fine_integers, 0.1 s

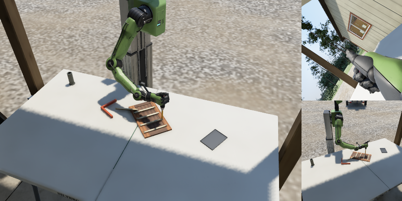R 484 -316 207, 58 81 12, 80 -59 9, 0, tips 65 95 80, 23 34 63, 5 31 58, -11 30 57. Base. Camera 1180 -1316 1197, -50 57 -65, 76 65 -1
48375,-31576,20667,-15162,-8624,-17970,0,6505,9497,7958,2298,3432,6282,534,3063,5816,-1139,2961,5728,0,0,0

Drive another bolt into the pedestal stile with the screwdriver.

48366,-31873,20187,-15094,-8507,-18084,0,6409,9569,7984,2175,3857,6004,531,3607,5563,-1194,3275,5220,0,0,1
